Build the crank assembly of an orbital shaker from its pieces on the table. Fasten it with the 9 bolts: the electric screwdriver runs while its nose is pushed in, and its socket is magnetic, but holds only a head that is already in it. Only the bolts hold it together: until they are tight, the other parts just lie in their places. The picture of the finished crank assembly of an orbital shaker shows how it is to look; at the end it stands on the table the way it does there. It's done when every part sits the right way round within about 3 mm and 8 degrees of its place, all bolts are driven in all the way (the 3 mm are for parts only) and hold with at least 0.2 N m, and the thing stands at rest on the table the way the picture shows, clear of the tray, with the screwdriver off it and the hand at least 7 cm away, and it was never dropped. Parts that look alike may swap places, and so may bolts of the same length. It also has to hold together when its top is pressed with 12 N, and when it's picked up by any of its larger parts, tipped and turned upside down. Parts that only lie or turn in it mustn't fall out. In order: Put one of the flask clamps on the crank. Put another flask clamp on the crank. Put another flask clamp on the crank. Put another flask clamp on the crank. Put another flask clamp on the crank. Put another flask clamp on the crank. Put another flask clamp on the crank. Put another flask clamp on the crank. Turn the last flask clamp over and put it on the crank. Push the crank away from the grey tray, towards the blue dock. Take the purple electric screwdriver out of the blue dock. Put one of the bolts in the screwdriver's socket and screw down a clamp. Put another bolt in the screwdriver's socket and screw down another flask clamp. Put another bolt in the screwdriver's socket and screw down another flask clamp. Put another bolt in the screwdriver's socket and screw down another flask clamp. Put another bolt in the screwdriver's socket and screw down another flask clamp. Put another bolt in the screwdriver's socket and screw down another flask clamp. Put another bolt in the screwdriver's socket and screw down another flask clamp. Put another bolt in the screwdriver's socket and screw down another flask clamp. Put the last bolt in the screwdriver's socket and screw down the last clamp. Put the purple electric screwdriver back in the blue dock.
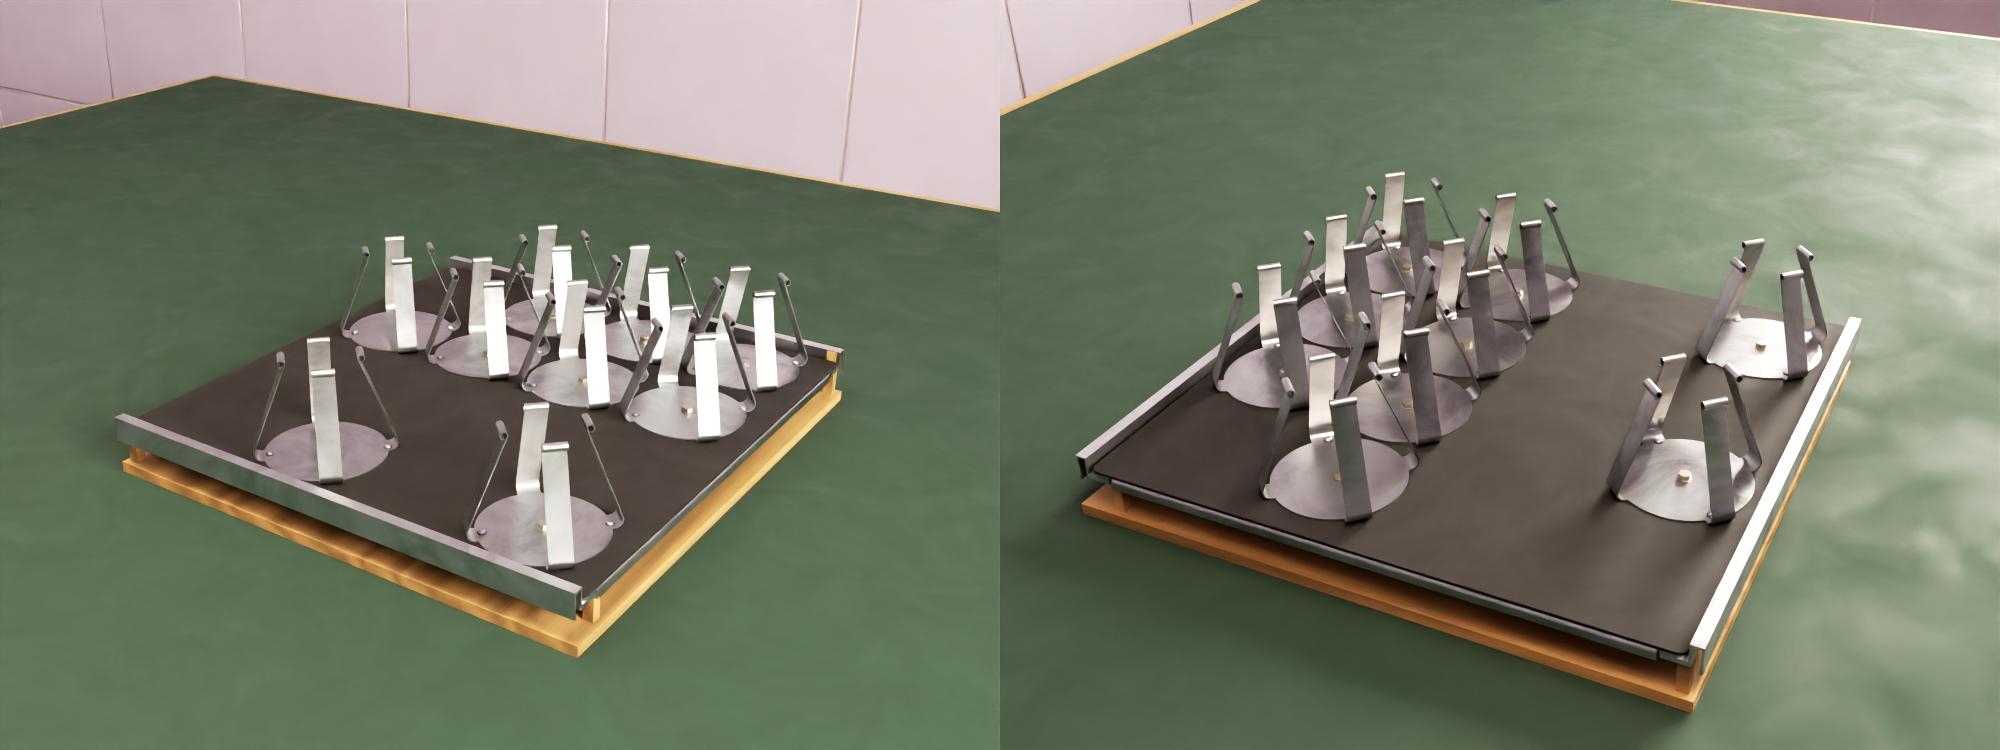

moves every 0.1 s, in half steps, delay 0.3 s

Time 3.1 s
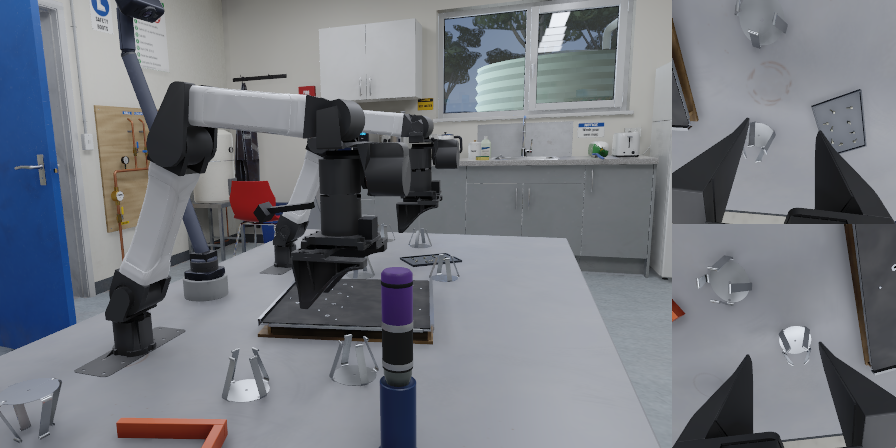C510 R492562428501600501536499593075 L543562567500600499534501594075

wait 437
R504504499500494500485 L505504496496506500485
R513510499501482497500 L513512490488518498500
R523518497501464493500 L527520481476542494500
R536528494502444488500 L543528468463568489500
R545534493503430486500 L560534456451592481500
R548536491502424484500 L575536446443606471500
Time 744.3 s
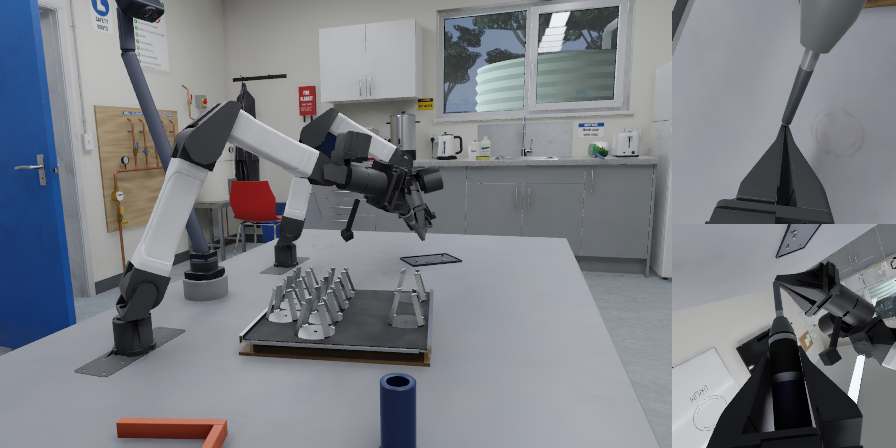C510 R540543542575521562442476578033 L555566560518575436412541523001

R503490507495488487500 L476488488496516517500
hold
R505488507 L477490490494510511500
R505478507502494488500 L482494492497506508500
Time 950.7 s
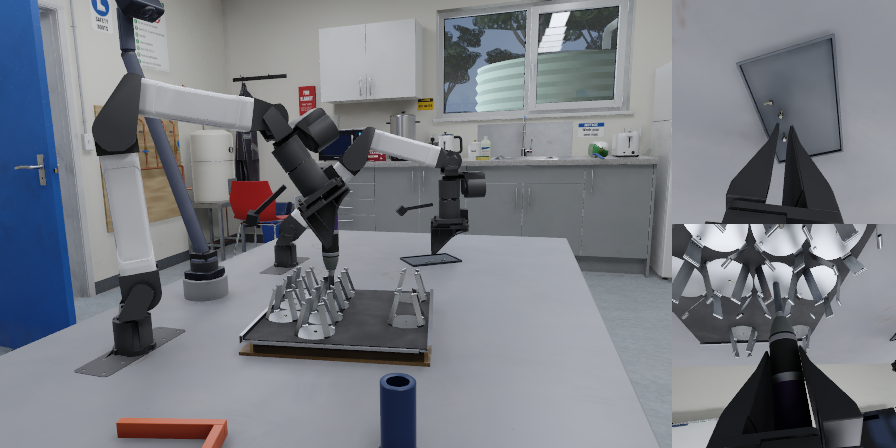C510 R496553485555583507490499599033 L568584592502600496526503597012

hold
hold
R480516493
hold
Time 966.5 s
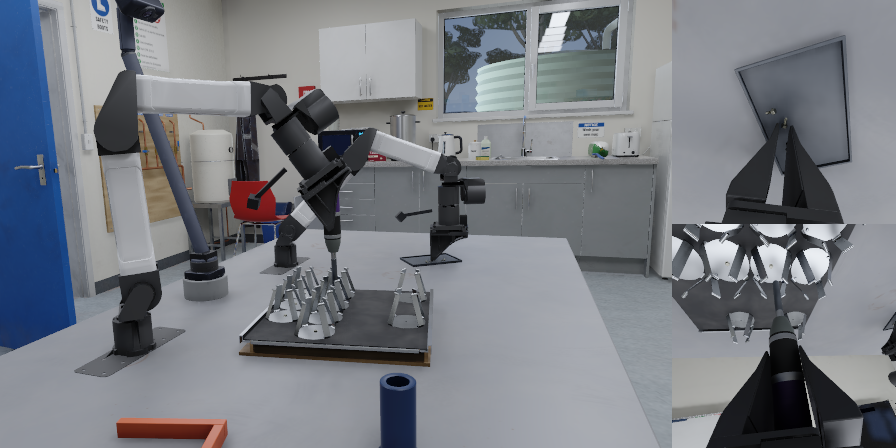C510 R498543485557582509489497599033 L568588591502600496527503596012

R492472497
hold
hold
hold
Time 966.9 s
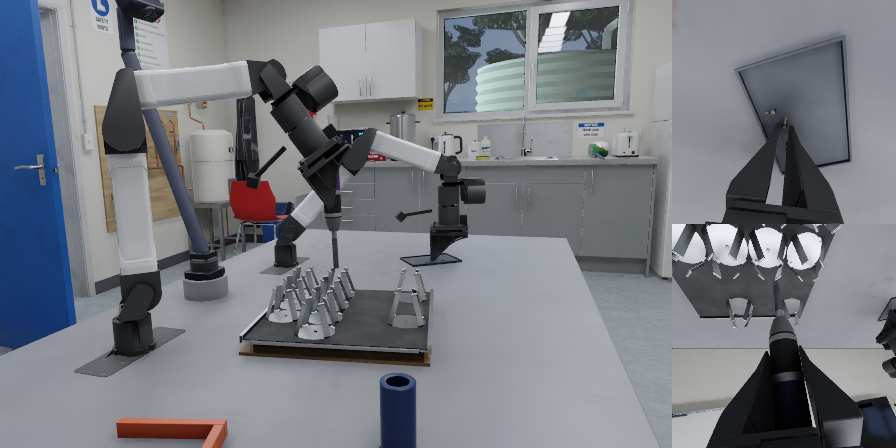C510 R498534485557581509489497599033 L568588591502600496527503596012

hold
hold
hold
hold
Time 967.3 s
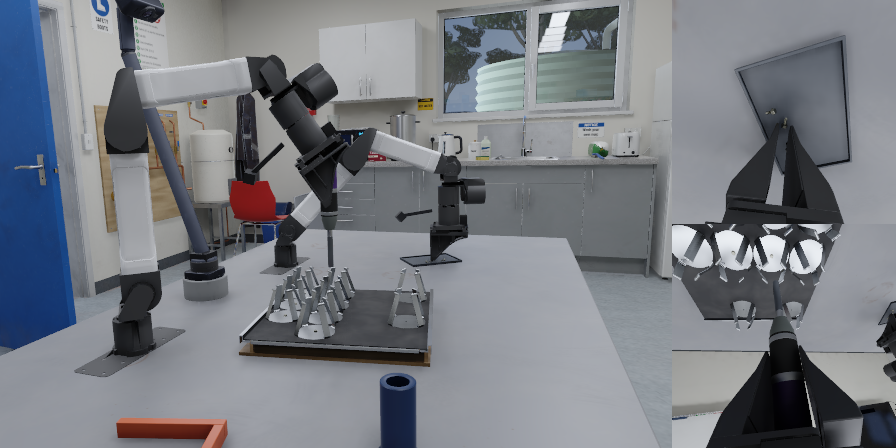C510 R497534485555583508489498599033 L568588591502600496527503596012

R508492503
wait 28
L503498501
L501500504
L502504506
L500506506
L501508504
L503506503
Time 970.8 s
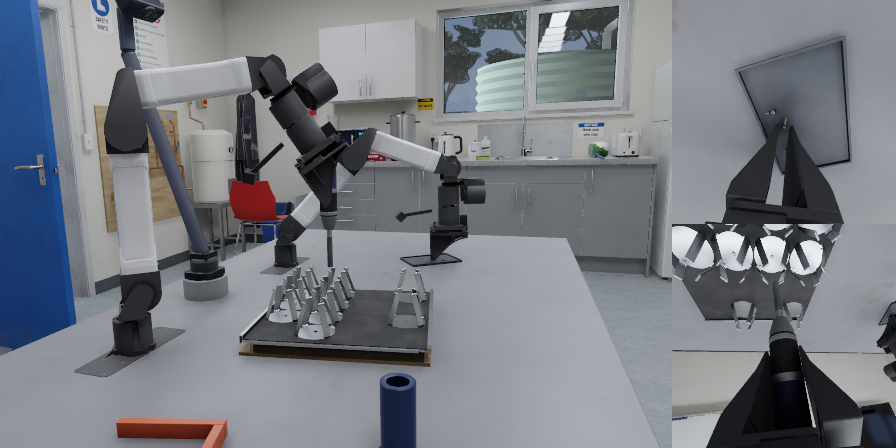C510 R497534485555583508489498599033 L567588591502600496527503596012

L505506502
hold
L505504502
L507502501
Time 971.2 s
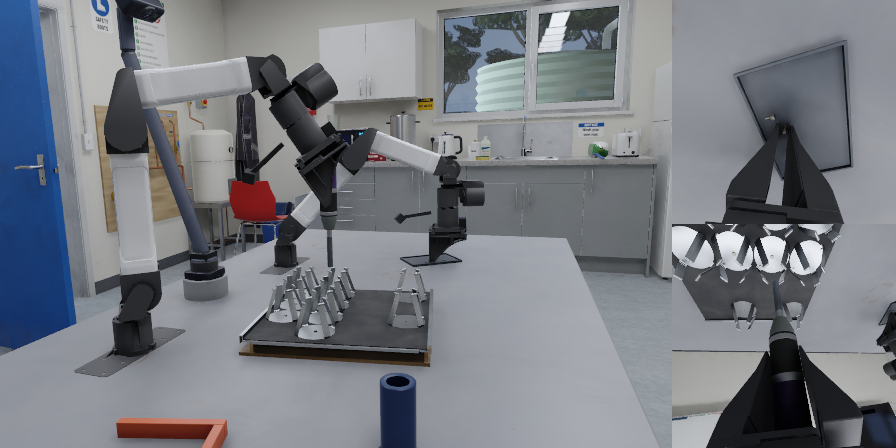C510 R497533485555583508489498599033 L567589592502600496526503596012

hold
hold
L507500501501500497497
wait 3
L503502503502500499497
hold
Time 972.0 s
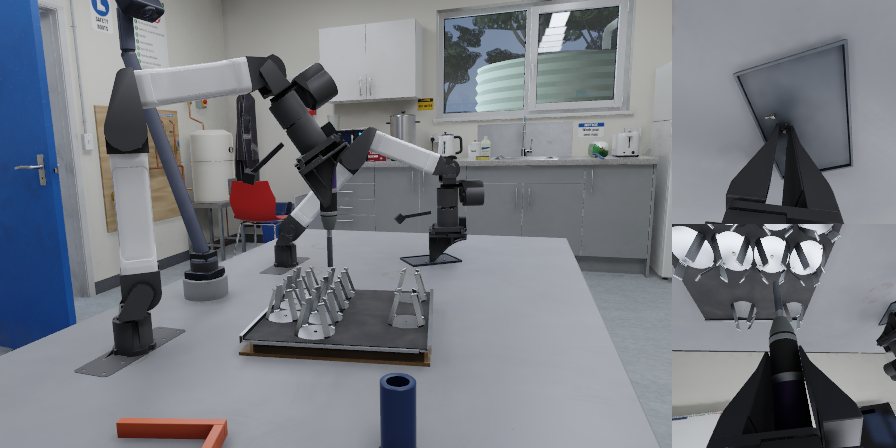C510 R497533485555583508489498599033 L567589592502600496526503596012

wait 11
L503500501
L501492502500502500500
L499482503500508500500
L490478502498526501500
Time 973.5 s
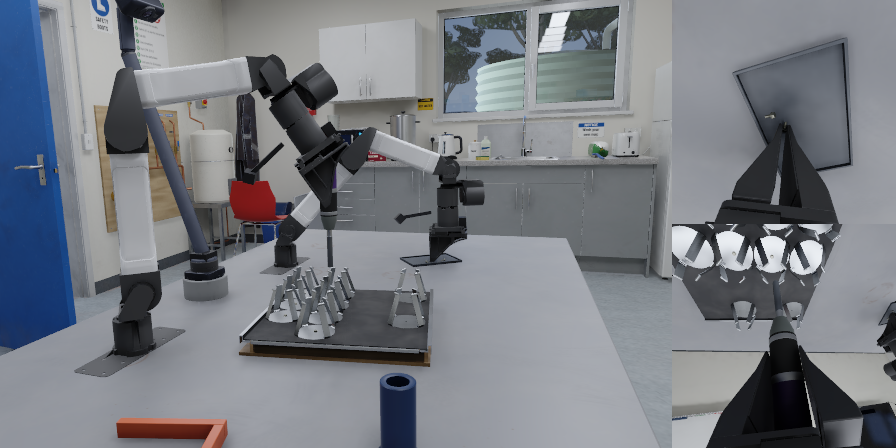C510 R497533485555583508489498599033 L567589592503600496526503596006

L480476504496550501500
L478480509496582500500
L480488515497610497500
L483494517498630494500
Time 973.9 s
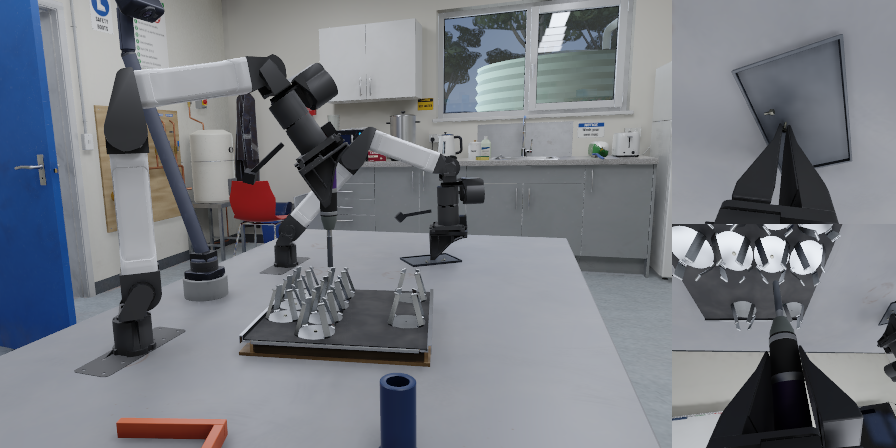C510 R497533485555583508489498599033 L567588592503600496530503595006

L488498518496642491500
L494500513496650489500
L499500507495652487500
L501502497495654487500
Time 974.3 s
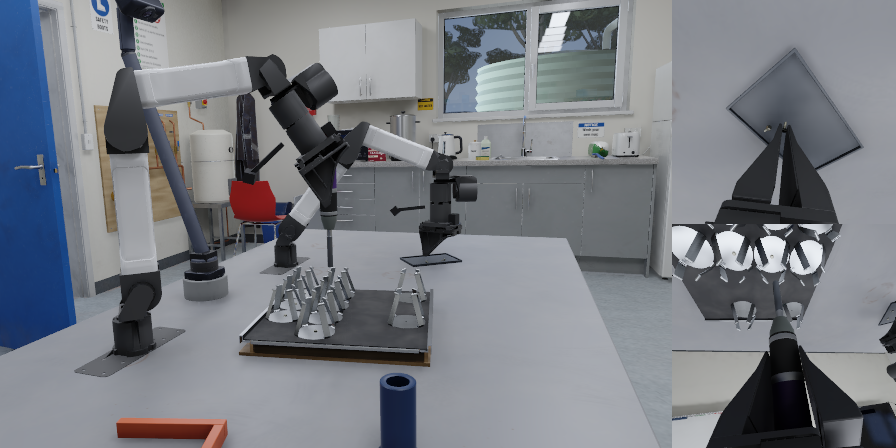C510 R497533485555583508489498599033 L562586594500600494568504573006

L503504490494650485500
L505508485495634487500
L506512483495612487500
L510520483496580491500
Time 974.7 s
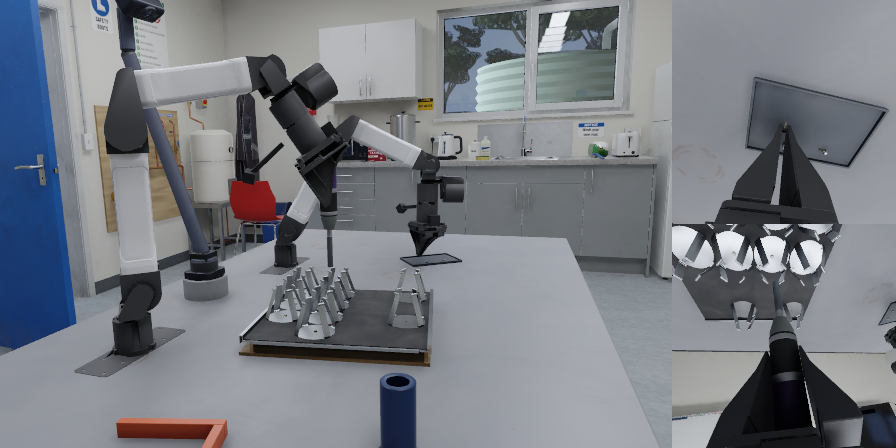C510 R497533485555583508489498599033 L559586595498600493599503515006

L510524487
R508494503500498496500 L512522491
L511516496
L511512496497508497500
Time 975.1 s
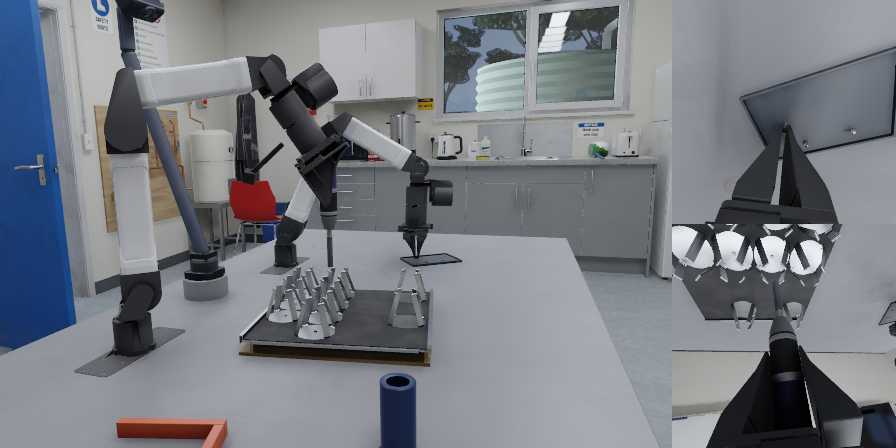C510 R497533485555583508489498599033 L557589594496600492594501465006

L511510496497506497500
hold
hold
hold
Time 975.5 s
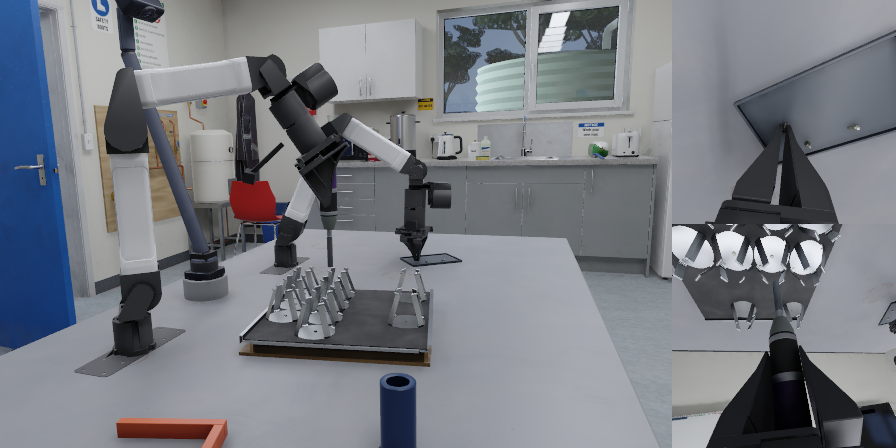C510 R496533485555583508489498599033 L557590594497600492591500459006

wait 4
L509508494497504497505
L506508500500502500500
L506504500500502500500
L506496500
L506486500501498497500
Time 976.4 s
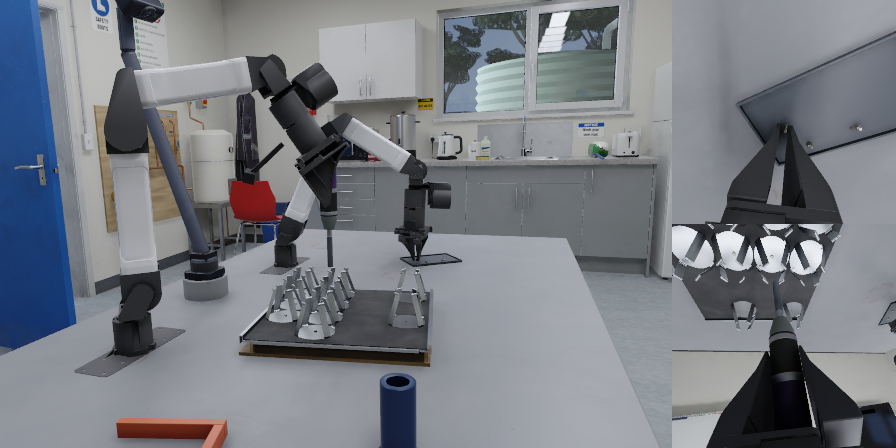C510 R496533485555583508489498599033 L557590594496600493591501459011

L504474505501494497500
L498468512504480499500
L489466522504456500500
L479472528506426504500
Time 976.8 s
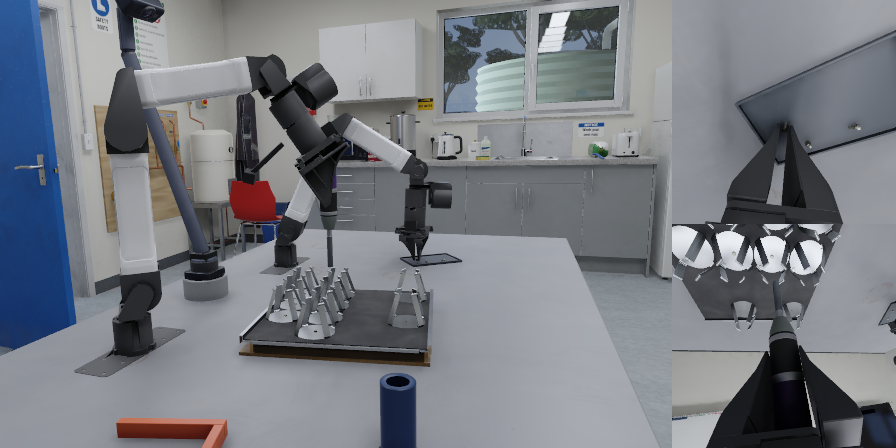C510 R496533485555583508489498599033 L557589594496600493591501459011

L470484533507398508500
L463492532508374510500
L457496528510360509500
L456496520509352507500
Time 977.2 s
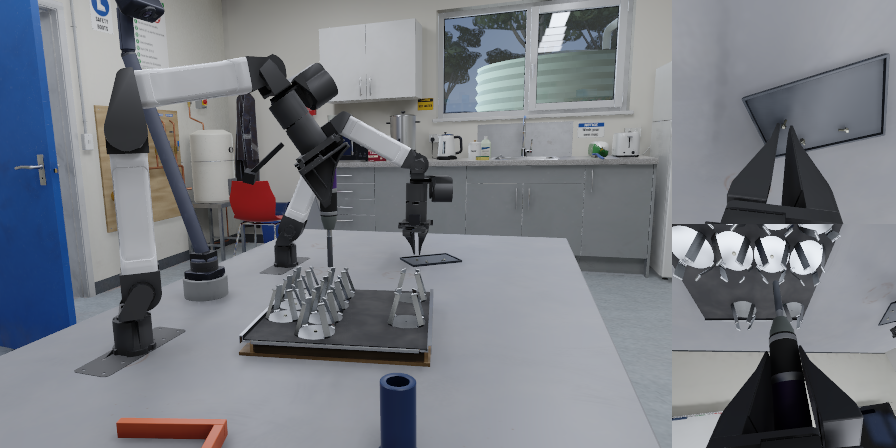C510 R496533485555583508489498599033 L557585596498600494597500476011

L460494512509348505500
L465494503508346503500
L471494497508346503500
L478494489507346501500
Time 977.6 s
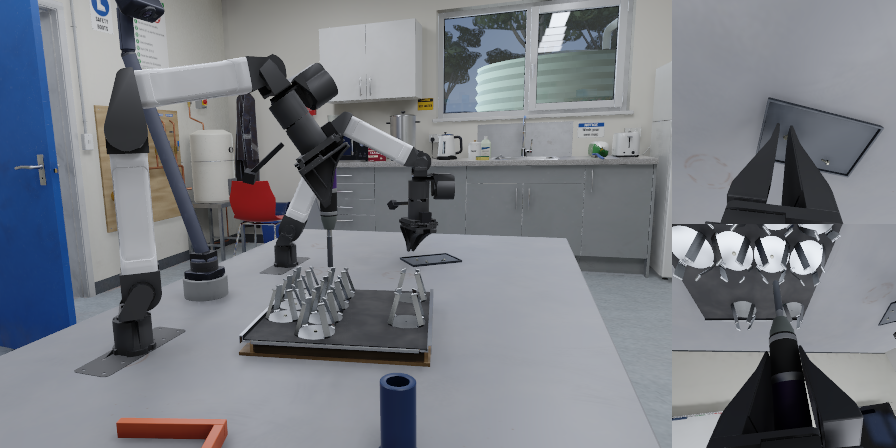C510 R496533485555583508489498599033 L553584600498600496594503535011

L488494486507346501500
L495494483506346500500
L503496481506346500500
L511496480506344500500
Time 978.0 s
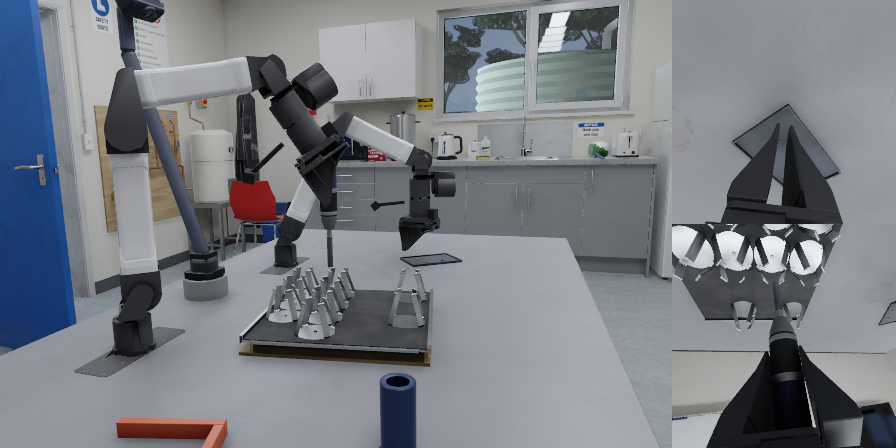C510 R496533485555583508489498599033 L549583601500600497551502586011

L520498481506344498500
L528498484506344498500
L537500490505348496500
L542504496504360494500
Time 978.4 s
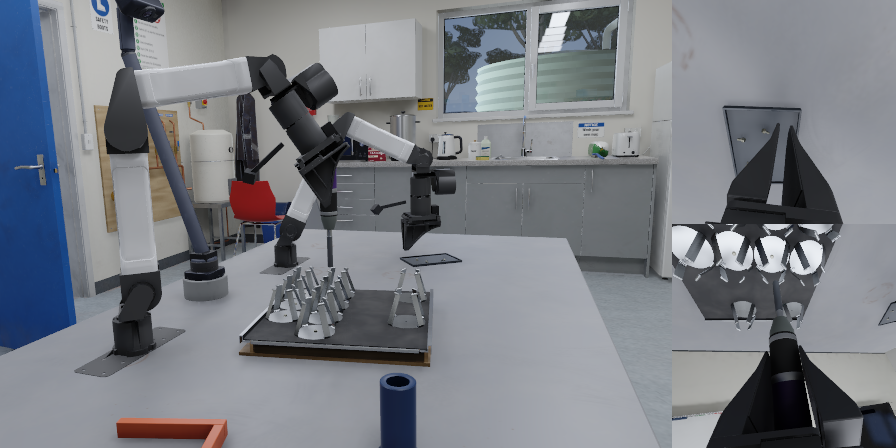C510 R496533485555583508489498599033 L550582599502600500485500599011

L541512501504380494500
L536520503502408495500
L529524501502438495500
L520522501
